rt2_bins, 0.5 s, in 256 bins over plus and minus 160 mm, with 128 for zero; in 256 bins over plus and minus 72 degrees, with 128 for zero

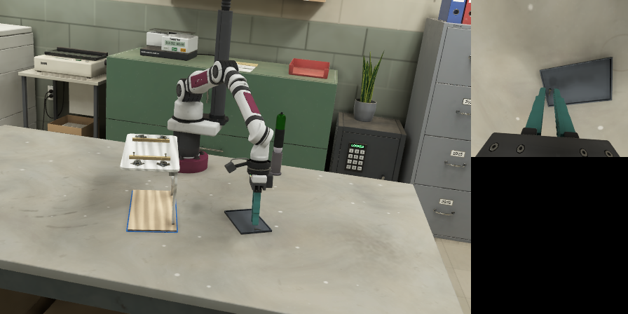R 443 333 37, 9 5 -99, -96 -24 -10, 16. Camera 1778 473 669, -94 -15 -32, -19 98 9

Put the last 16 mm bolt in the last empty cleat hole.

0 128 128 119 128 128 127 220
